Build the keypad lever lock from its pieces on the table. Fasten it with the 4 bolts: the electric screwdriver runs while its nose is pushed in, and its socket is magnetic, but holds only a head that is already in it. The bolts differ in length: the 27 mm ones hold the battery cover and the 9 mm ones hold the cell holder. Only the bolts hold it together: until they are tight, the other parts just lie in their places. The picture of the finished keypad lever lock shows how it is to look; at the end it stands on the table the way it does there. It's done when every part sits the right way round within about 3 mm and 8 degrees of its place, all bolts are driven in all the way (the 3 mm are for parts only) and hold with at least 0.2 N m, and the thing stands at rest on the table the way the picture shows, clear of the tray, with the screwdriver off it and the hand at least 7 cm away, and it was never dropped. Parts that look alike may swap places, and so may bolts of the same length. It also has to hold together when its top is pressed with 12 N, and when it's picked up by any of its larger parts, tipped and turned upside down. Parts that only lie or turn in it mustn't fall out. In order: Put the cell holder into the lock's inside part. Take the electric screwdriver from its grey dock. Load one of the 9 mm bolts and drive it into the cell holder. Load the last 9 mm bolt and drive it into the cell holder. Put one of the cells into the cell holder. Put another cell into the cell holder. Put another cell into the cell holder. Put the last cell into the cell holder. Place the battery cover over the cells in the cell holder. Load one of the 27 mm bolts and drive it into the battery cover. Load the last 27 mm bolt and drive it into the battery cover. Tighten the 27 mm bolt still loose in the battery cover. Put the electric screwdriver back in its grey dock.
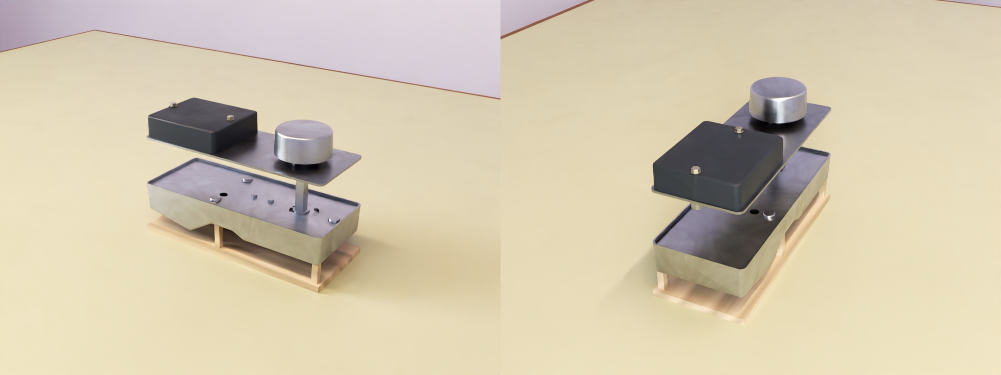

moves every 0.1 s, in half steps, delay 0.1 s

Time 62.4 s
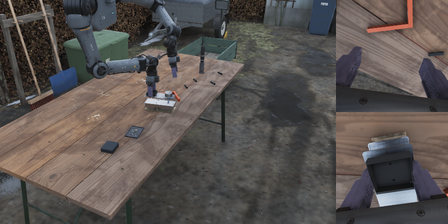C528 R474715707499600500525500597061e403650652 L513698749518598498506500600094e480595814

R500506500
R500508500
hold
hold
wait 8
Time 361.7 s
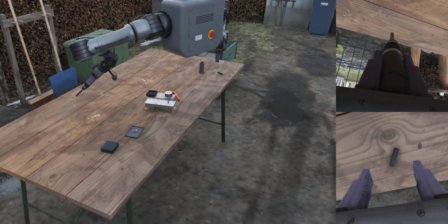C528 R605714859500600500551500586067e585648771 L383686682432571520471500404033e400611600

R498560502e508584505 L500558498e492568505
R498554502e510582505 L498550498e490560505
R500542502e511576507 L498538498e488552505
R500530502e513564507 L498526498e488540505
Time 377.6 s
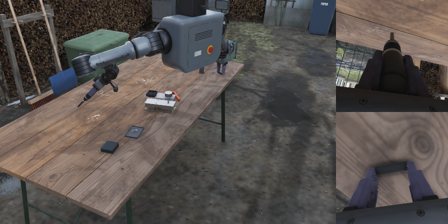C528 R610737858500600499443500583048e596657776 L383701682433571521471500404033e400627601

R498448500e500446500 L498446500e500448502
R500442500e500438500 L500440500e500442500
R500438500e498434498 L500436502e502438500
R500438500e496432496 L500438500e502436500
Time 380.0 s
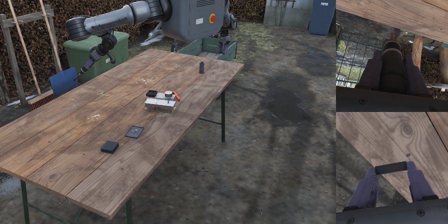C528 R611692858500600499443501582048e597614777 L383656682433571522470501405033e399583601

R500466500e489454491 L500464500e508460495
R500482498e489470489 L500480500e508476495
hold
hold
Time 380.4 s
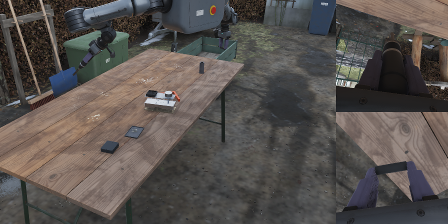C528 R610685858500600499444500583048e596605777 L382649682432571521471500404033e399575601

hold
hold
hold
hold
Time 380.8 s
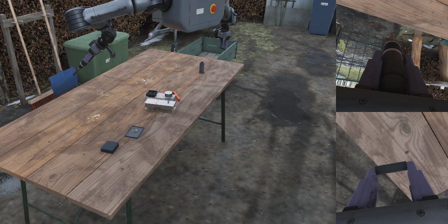C528 R610685858500600499444500583048e596605776 L383649682432571521471500404033e399575601

hold
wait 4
R495506492500502500500 L492508499500500498500
R489514483500506500500 L480520498497500494500
R479526470500510500500 L469538493495500486500
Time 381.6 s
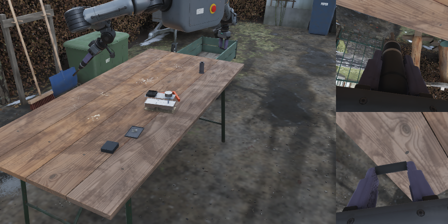C528 R610685857500600500445500583048e596606776 L381651682433572520471500404033e400575600

R473534462500514500500 L467554491494500478500
R468542453500518500500 L496562482492500475500
R465548447500520500500 L538562473492500473500
R465550443500520500500 L562552473492500475500
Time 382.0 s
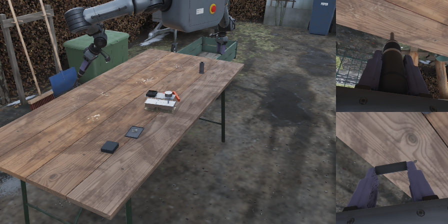C528 R603693848500600500455500589048e593616767 L379663679446583516471500404033e400575598

R465548445500520500500 L562536475494500478500
R468542451500518500500 L549518482497500486500
R474534458500514500500 L531506487497500492500
R481524471500510500500 L516500497
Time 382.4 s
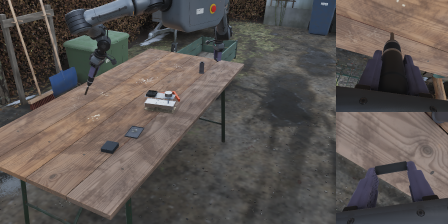C528 R596703836500600500468500595048e589628754 L391670674459590513471500404033e401577598

R489514483500506500500 L504498502
R493506493
hold
L500498500
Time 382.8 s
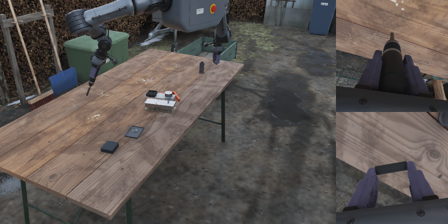C528 R594706833500600500471500596048e587631749 L392670674459591513471500404033e401577598

hold
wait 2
B497502505
B492506513
B487511523
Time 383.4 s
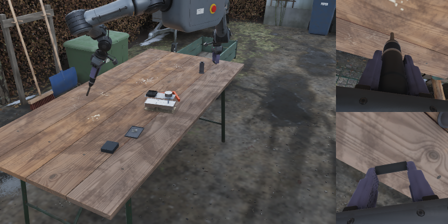C528 R593706833500600500470500595048e587631749 L392670672459591512472500404033e401577597

B481515532
B476519540
B471522548
B466525556
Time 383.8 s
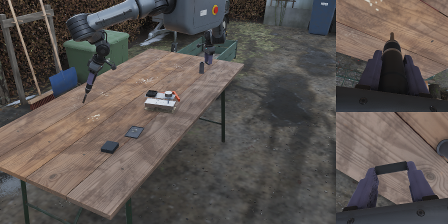C528 R572706826500600500459500591048e577631742 L393670641458591507484500401033e413577567

B462528563
B459530568
B456532572
B454534576
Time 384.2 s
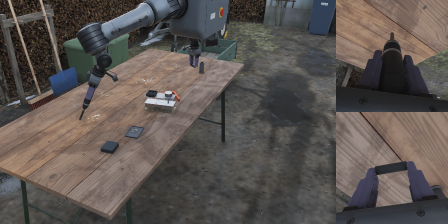C528 R546706811500600500443500582048e566631732 L402670598457590499502500400033e430577535

B452535579
B451535580
B450535580
B451534580
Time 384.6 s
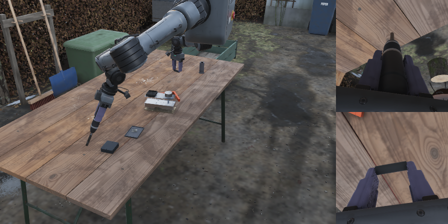C528 R514706785500600500425500566048e553631713 L425670544459590489526500403033e468577489

B453533578
B455533575
B457531570
B460529565
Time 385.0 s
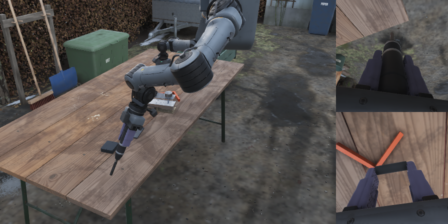C528 R490706753500600500412500547048e545631692 L461670498462590480548500412033e515577454

B464527560
B469524553
B474520545
B478516537
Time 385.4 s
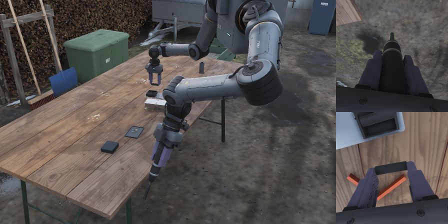C528 R478706725500600500405500531048e542631674 L493670469467590474562500422033e557577435

B483513528
R498498502 B489509519
B495505509
hold
